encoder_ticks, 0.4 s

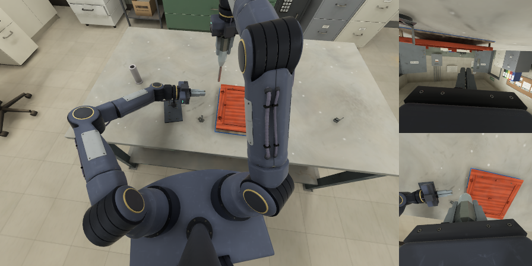R joints -29 46 -43 49 9 93 -3, 585 -194 298, 0 0 -100, -2 -100 0, 34. L joints 23 85 54 73 7 41 75, 560 -110 94, -2 -98 -18, 100 -2 0, 2. Torso joints 457. Base. Camera 37 -10 690, 45 -7 -89, -16 -99 0
1722,2566,1559,2609,2149,3102,2020,34,2310,3012,2660,2879,2132,2512,2896,2,457,0,0,2048

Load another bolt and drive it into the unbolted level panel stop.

1616,2568,1552,2655,2154,3092,2106,1,2310,3011,2660,2880,2132,2511,2897,0,456,0,0,2048
